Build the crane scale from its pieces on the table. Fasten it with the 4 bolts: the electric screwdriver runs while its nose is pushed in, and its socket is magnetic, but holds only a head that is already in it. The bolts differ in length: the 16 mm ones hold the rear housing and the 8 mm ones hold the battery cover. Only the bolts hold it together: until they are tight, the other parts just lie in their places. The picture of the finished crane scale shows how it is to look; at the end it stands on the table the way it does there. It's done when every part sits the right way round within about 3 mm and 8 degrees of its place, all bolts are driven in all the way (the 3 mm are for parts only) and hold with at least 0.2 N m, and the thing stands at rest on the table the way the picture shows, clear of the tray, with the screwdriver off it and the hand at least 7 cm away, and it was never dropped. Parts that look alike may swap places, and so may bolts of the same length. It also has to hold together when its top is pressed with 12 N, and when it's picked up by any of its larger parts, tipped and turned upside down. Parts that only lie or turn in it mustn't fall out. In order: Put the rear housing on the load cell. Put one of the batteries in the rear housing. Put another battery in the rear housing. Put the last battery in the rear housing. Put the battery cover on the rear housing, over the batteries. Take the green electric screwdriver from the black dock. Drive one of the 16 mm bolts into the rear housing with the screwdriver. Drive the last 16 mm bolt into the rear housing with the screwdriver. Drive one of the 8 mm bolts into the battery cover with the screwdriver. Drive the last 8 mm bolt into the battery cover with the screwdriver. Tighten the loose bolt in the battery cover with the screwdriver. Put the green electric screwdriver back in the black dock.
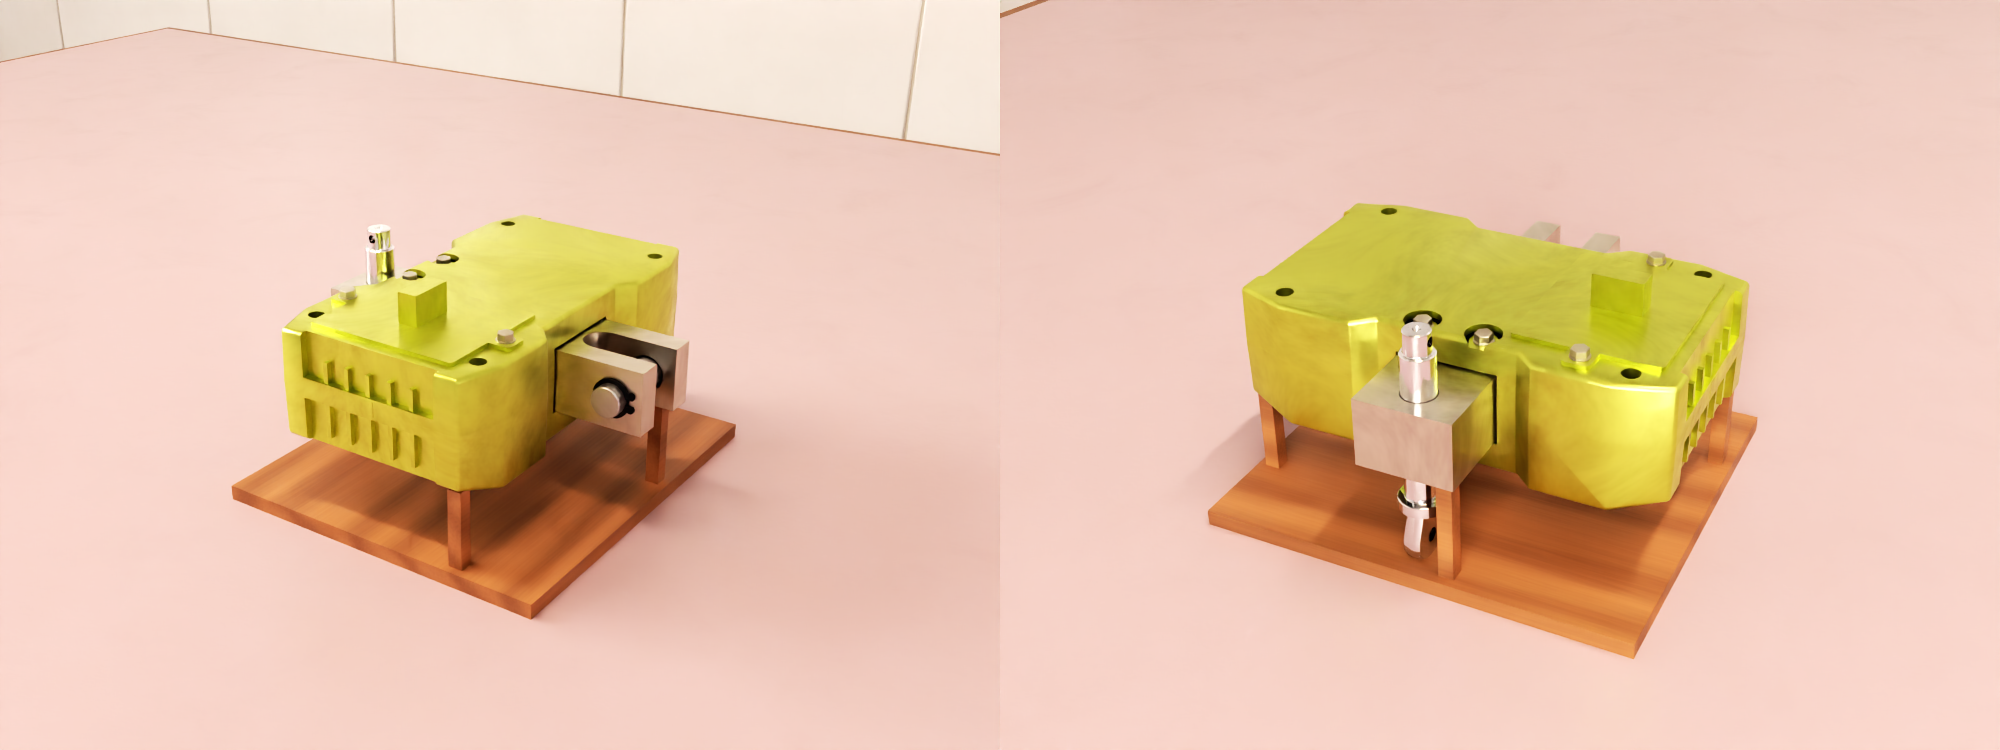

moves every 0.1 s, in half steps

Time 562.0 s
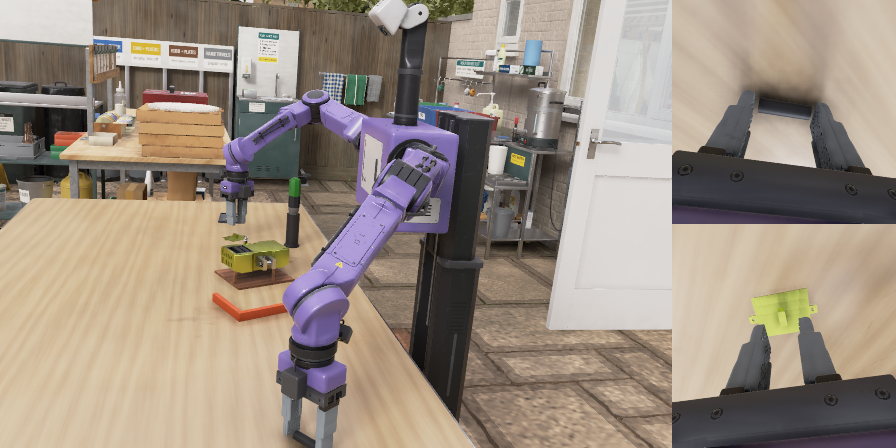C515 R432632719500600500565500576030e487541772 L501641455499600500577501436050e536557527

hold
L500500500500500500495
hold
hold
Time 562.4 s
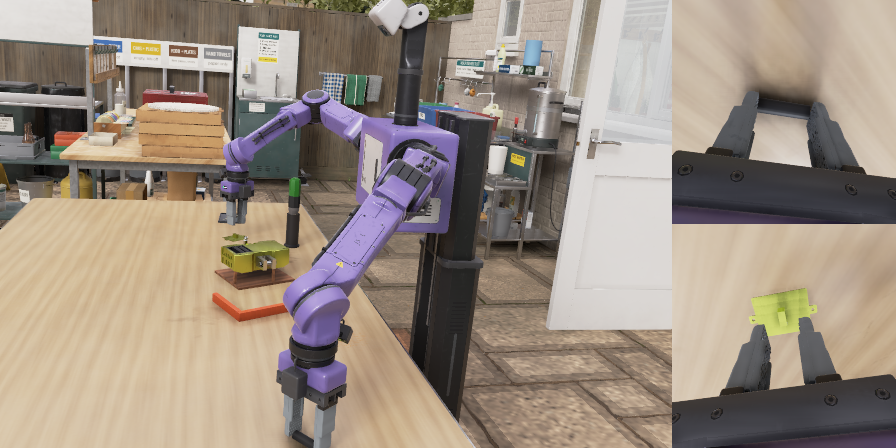C515 R432632719500600500565500576030e487541772 L501640455499600500577501436049e536557527

hold
L500500500500500500495
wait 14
Le514506496
hold
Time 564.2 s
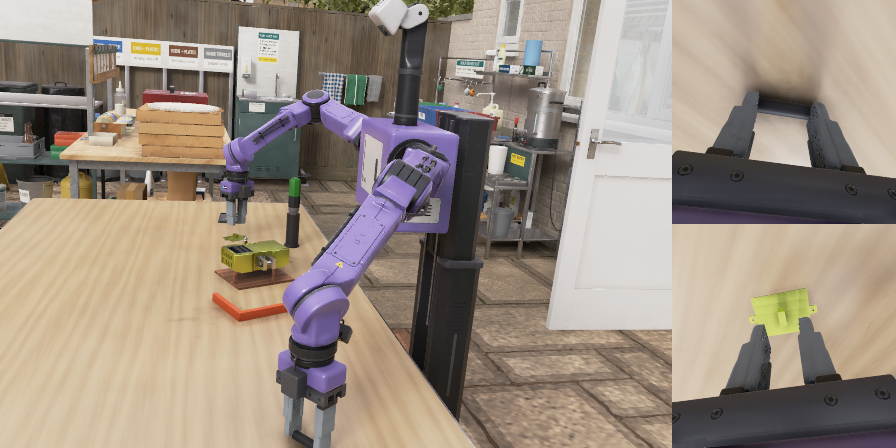C515 R432632719500600500565500576030e487541772 L501641455499600500577501436048e536557527

Le523514494
Le520516496
Re501504502
Le518516497
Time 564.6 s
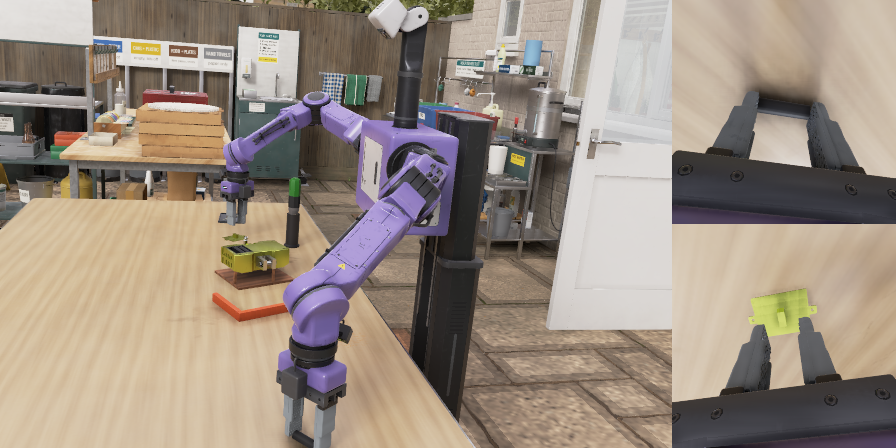C515 R432632719500600500565500576030e488543773 L502640455499600500577501436048e539560526

Re496494499
Le522522496
Re496490499
Le518524497
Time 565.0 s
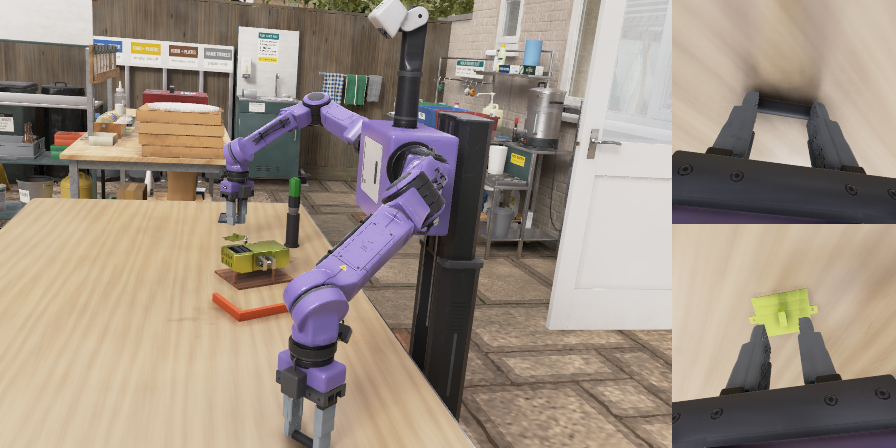C515 R432632719501600500565500576030e488543773 L501641455499600500577501436048e541562526

Re497488497
Le517526499
Re496490499
Le513524500
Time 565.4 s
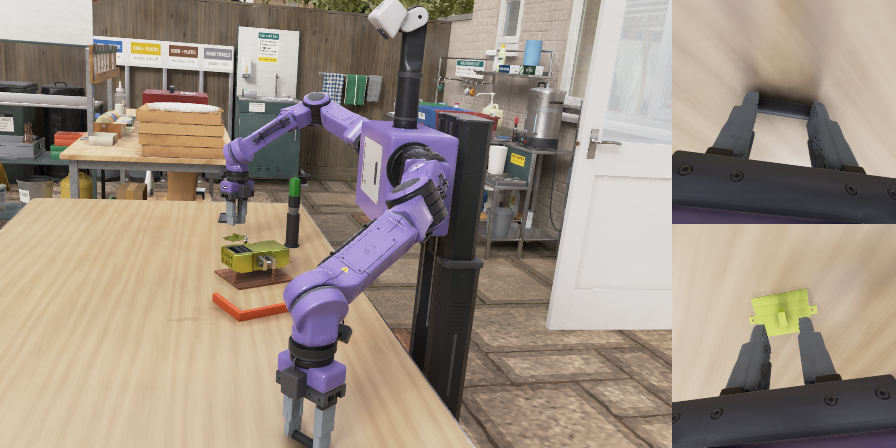C515 R433632719501600500565500576030e488543773 L501641455499600500577501436048e543565525

Re496490499
Le508516500
Re496490499
Le504510501
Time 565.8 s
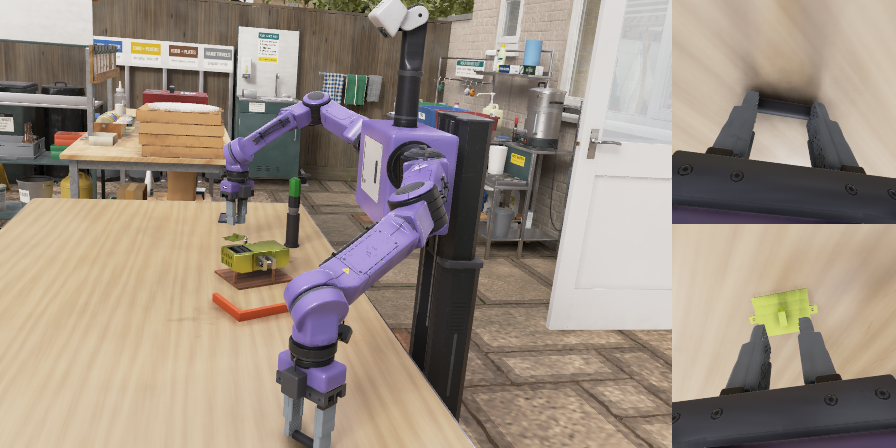C515 R432632719501600500565500576030e487543773 L501641455499600500577501436048e544566526

hold
hold
hold
hold
hold
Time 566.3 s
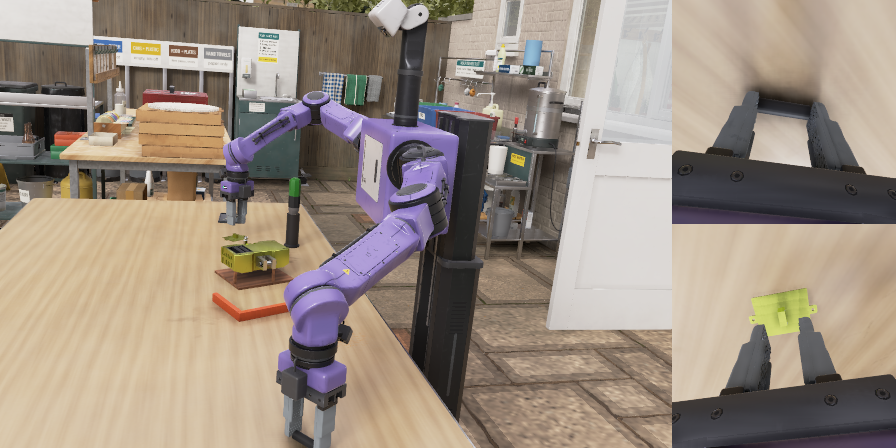C515 R432632719501600500565500576030e487543773 L501641454499600500577501436048e544566526

L499488502
L499468504500504500500
L494450521500514500500
L484440554502528501500
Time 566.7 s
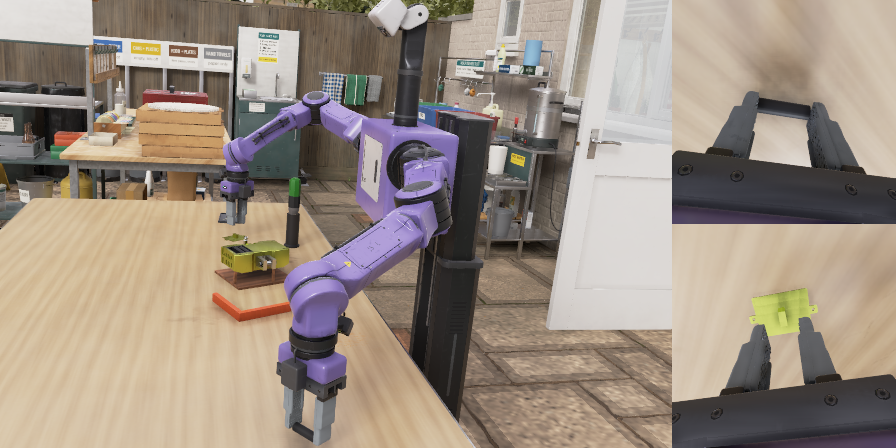C515 R432632719501600500565500576030e487543773 L501636455499600500575501434048e547564525

L477442585500542500500
L469452605502550501500
L464466614502556501500
L461478618502560499500
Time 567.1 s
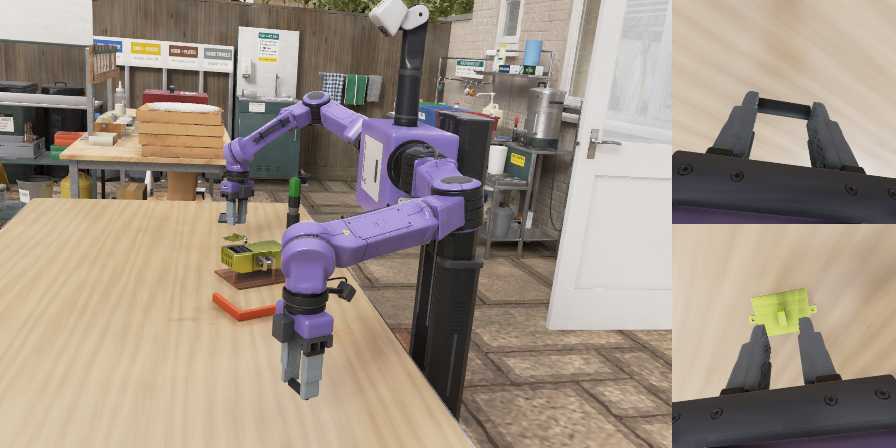C515 R432631719501600500565500576030e487543773 L496627472499600500553500415048e562561525

L460484620502562499500
L462486620502564499500
L462486620502568499500e512492502
L461486622502570499500
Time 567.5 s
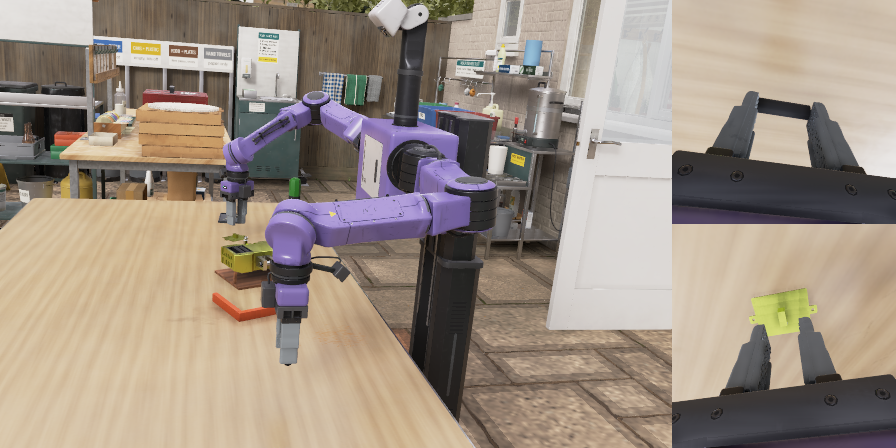C515 R432631719501600500565500576030e487542773 L488624494499600500516500401048e567561526

L459486623502572499500
L459488623502574501500
L459488623502576501500
L459488623502576499500
